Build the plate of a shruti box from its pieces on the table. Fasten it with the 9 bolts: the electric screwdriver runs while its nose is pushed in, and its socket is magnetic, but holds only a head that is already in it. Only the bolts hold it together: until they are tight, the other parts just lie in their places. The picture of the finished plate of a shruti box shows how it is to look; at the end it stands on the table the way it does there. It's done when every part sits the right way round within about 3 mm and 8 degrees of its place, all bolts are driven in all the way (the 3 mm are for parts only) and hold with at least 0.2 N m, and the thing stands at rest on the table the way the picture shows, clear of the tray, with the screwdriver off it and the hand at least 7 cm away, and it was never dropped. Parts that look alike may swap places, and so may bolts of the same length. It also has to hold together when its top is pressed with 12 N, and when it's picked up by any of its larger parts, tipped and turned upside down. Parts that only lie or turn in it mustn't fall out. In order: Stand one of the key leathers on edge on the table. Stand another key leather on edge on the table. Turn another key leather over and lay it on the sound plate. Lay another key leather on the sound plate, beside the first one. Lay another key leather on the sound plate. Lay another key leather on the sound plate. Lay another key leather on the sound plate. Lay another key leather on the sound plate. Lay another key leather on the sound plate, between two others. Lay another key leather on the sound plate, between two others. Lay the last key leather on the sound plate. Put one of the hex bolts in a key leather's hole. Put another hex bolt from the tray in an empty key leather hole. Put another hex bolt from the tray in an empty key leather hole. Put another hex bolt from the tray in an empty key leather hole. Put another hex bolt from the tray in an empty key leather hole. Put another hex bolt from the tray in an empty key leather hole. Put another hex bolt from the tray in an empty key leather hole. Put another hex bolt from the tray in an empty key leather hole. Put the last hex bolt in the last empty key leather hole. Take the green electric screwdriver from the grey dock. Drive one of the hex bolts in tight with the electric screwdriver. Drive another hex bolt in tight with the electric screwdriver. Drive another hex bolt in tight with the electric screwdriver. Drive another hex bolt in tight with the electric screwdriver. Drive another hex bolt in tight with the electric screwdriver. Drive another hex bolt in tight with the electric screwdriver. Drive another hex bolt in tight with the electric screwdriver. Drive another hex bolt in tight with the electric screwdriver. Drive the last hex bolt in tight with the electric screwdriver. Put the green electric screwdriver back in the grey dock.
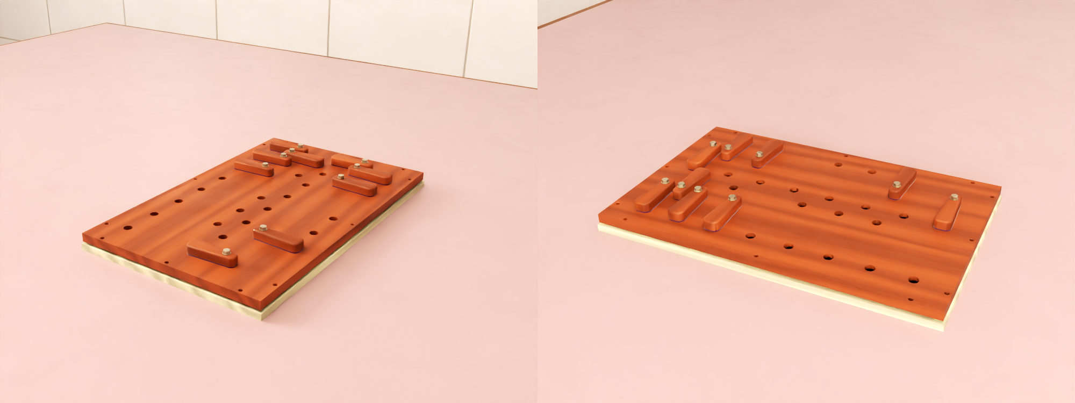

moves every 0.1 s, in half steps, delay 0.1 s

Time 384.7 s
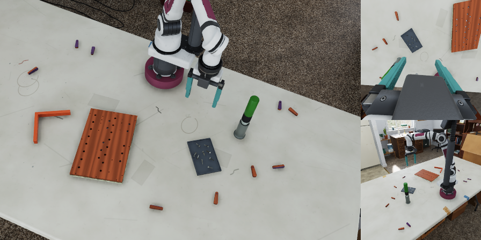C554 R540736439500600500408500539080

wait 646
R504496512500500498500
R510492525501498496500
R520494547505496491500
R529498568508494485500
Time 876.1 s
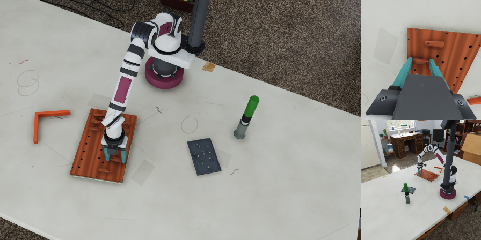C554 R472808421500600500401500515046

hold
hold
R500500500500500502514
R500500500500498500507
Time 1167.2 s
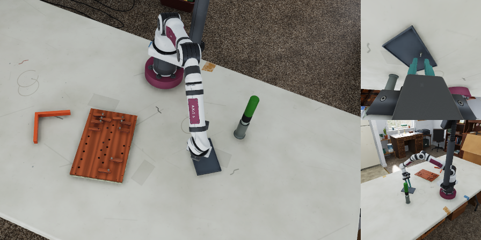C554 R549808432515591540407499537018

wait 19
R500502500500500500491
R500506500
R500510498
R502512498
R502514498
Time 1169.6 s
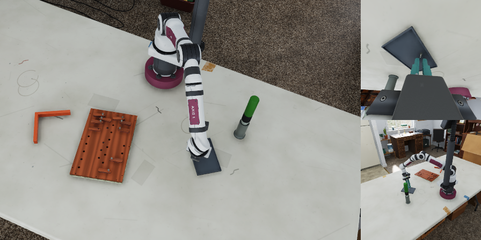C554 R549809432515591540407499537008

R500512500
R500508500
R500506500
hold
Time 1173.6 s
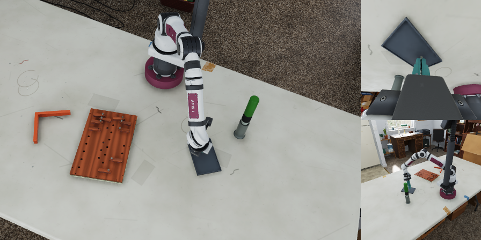C554 R553808437522591535416499555002

R511510520502522500500
R506514509502510500500
R503514504
R500510502
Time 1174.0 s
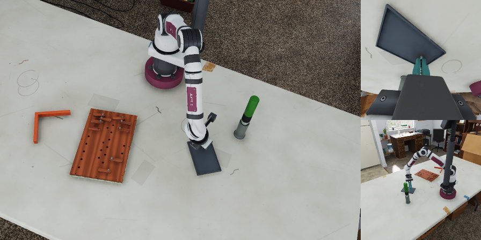C554 R555810442528591531427499569002

R500506500500500500514
R498502500500500500509
hold
R500500500
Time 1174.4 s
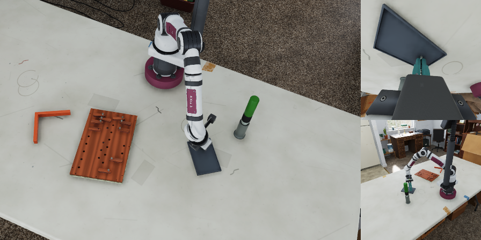C554 R555811442528591532427499569007

hold
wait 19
R500494498502500498500
R500484498503500495500
R497482496511500490500
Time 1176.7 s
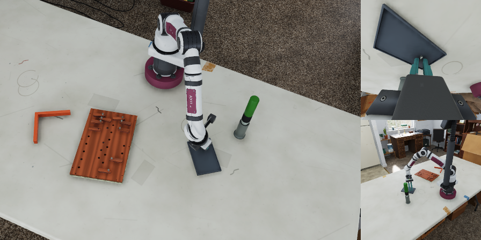C554 R555811442529590532427499569011

R495484495521500480510
R491488495530500473500
R491490493532500471500
R493496495526498475500
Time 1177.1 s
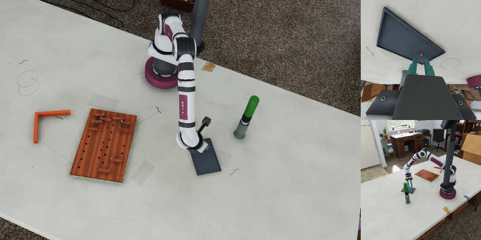C554 R555808441537583541427499568019

R495502497517498483500
R498504498511500490500
hold
hold
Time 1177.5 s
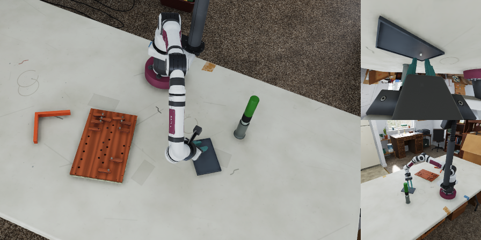C554 R553807440549568555426499567021

hold
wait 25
R500500500500500500490
R500504500
R502510500500502500500
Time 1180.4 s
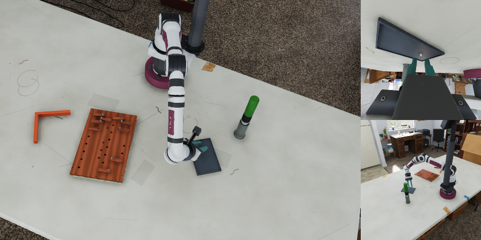C554 R553807440549568555426499568021

R502514500
R502512500500502500500
R500510498498502500500
R500508500
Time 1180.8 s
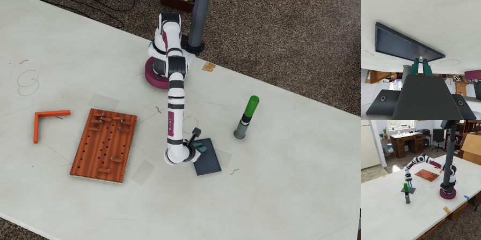C554 R554809440550568554427498568011

R500506500
R500504500
hold
R500502500500500500489
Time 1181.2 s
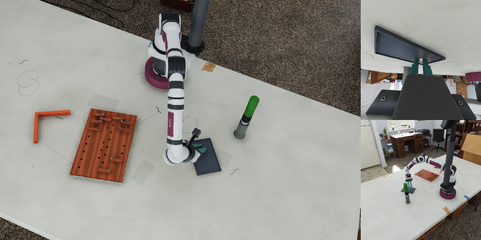C554 R554811440550568553428499569011

hold
hold
hold
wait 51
R500494500500502500500
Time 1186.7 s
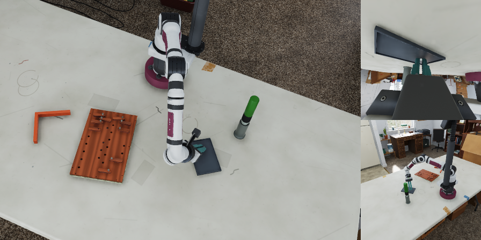C554 R554811440550568554428499569006

R498482500502506502500
R490474500509518503500
R478474500515534504500
R469480499521548503500
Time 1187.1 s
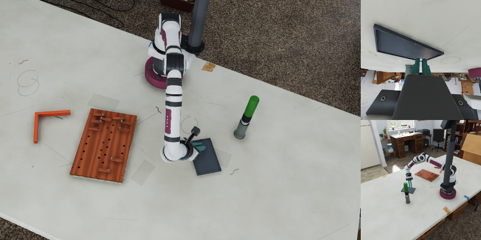C554 R552807440554567551434495575006

R465484500527554504500
R464488500529556505500
R464490500531556505500
R464490500531556503500
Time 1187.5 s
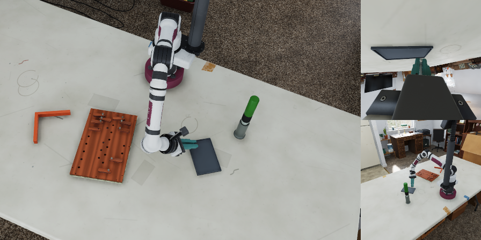C554 R545803440570560538469478593006

R464492500533556503500
R464494500533556503500
R464494502535554500500
R464494502534552498500
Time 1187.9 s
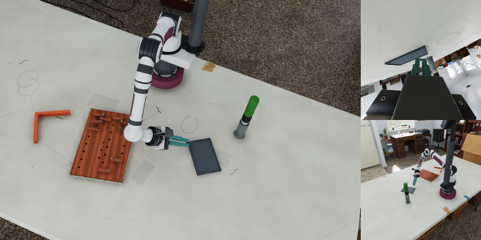C554 R538802440581555520508455589006

R464496502534552498500
R464496502536552498500
R464494502536552496500
R464496502536554496500
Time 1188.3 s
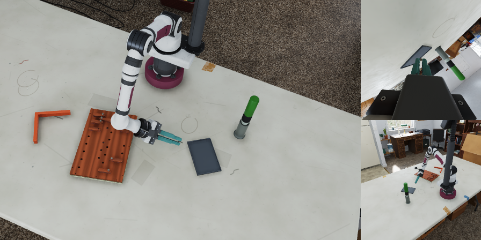C554 R532800440586551503535437569006

R462496502536554496500
R462496502536552494500
R462496504537552492500
R462496504537552490500
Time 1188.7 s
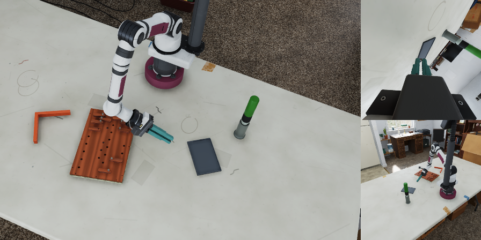C554 R523799440584550479554420527006

R460498504537552490500
R458496505535552490500
R458496505535550490500
R470498503525536492500
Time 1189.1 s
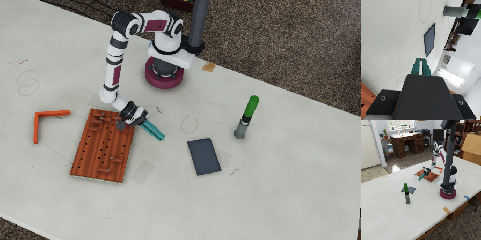C554 R516798441578551463551415490006

R488500500512516496500
hold
hold
hold
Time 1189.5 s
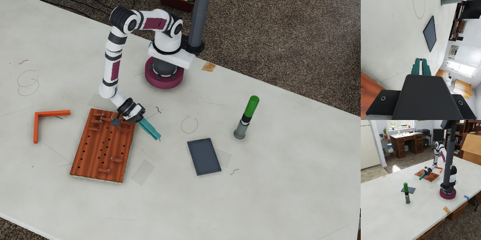C554 R512798441573553457545415472006

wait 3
R494500501504506499500
R478498504515526493500
R464496506526544488500
R457496507532552485500
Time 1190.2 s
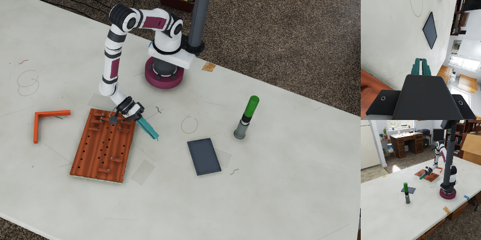C554 R509798441569554452538416461006

R454496505534554484500
R455496507532554485500
R453496508530556485500
R453498508530556483500
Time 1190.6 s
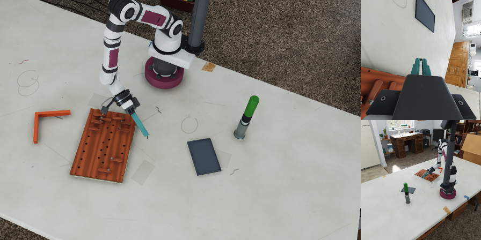C554 R500797442556558441511424436006

R451498508528556483500
R451496510525556482500
R451496510523556482500
R451496510523556480500
